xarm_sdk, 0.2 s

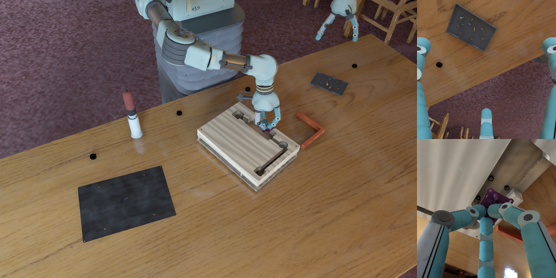R 588 9 105, 21 6 -98, -27 96 0, 5, tips 0 -10 146, 10 5 146, -10 6 145. L 399 434 261, 0 0 -100, 0 -100 0, 142, tips 0 82 147, 71 -41 147, -71 -41 147. Base. Camera 1208 -554 1002, -56 30 -77, 45 89 1
right.set_servo_cartesian([588.3, 8.6, 105.3, -179.9, 12.5, -164.4])
right.set_gripper_position(32)
right.move_thumb(0.0, -9.9, 145.9)
right.move_index(9.6, 5.3, 145.6)
right.move_middle(-9.7, 5.5, 145.2)
left.set_servo_cartesian([398.9, 434.0, 260.9, 179.8, 0.1, 0.0])
left.set_gripper_position(850)
left.move_thumb(0.0, 82.0, 146.6)
left.move_index(71.1, -41.0, 146.5)
left.move_middle(-71.1, -41.0, 146.5)
base.move(0.0, 0.0, 0.0)

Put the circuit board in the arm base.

right.set_servo_cartesian([590.6, 15.8, 92.7, -179.9, 12.7, -164.4])
right.set_gripper_position(0)
right.move_thumb(0.0, -6.9, 144.5)
right.move_index(2.7, 2.4, 142.3)
right.move_middle(-2.6, 1.9, 141.2)
left.set_servo_cartesian([397.5, 439.9, 259.6, 179.9, 0.1, 0.0])
base.move(0.0, -0.2, 0.0)
